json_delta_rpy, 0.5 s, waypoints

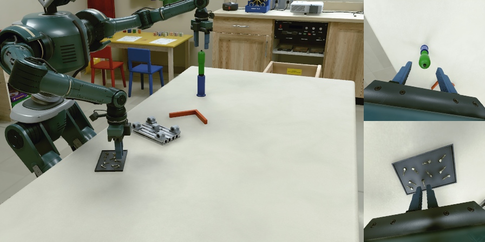R 395 -195 37, 0 0 -100, -33 94 0, 12. L 430 576 260, 0 0 -100, 87 -50 0, 63. Base. Camera 1052 -1245 682, -34 85 -39, 93 37 -1

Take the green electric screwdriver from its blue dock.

{"right": {"position": {"x": 0.2, "y": -0.3, "z": -20.8}, "rotation": {"roll": 0.0, "pitch": 0.0, "yaw": -1.0}}, "left": {"position": {"x": 0.5, "y": -0.2, "z": -84.8}}}
